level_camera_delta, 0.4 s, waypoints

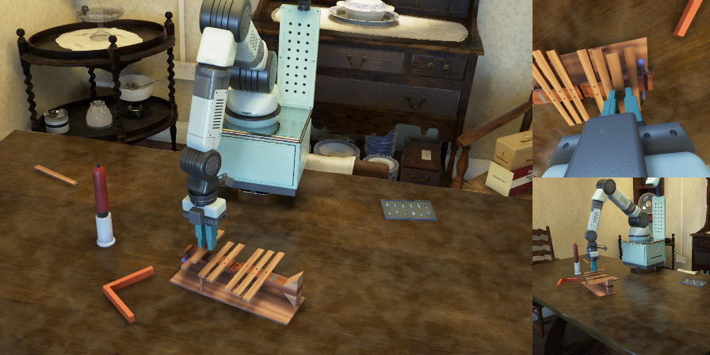R -107 979 1319, 7 100 -3, -89 7 45, 16. Camera 1072, 2 51 86, 100 -4 0

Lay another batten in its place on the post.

R501505497499500500484
